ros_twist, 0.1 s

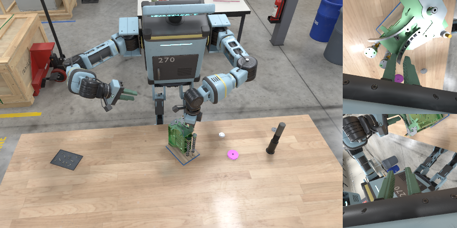R 445 -232 398, -27 82 -51, 3 -52 -85, 24. L 499 46 202, 0 1 -100, -92 39 1, 16. Base. Camera 1338 -128 1191, -69 6 -72, 9 100 0

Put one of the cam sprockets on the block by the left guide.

right_twist: {linear: {x: 0.000, y: 0.000, z: 0.000}, angular: {x: 0.00, y: 0.00, z: 0.00}}
right_gripper: {position: 0.024}
left_twist: {linear: {x: -0.004, y: 0.023, z: 0.069}, angular: {x: 0.00, y: 0.00, z: 0.00}}
left_gripper: {position: 0.056}
cmd_vel: {linear: {x: 0.000, y: 0.000}, angular: {z: 0.00}}
